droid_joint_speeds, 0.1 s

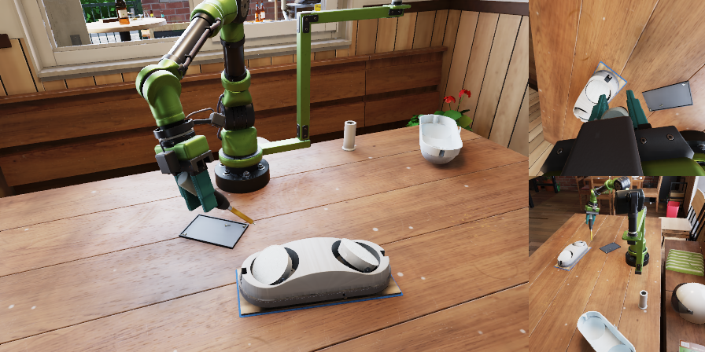R joints 1 17 -35 101 8 73 -13, 391 -165 193, 23 17 -96, -78 -56 -29, 35. Camera 967 -203 556, -84 24 -49, 30 95 -5

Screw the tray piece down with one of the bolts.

[-0.03, 0.06, 0.24, -0.24, 0.00, 0.03, -0.56, 1.00]
